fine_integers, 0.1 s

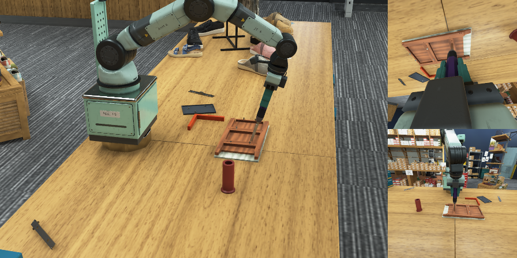R 538 23 204, -27 1 -96, -2 -100 -1, 27. Camera 688 -1697 901, -21 88 -43, 97 23 -1
53835,2259,20412,-31030,265,4241,2715

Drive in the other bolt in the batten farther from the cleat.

53836,2260,20211,-31028,254,4273,0
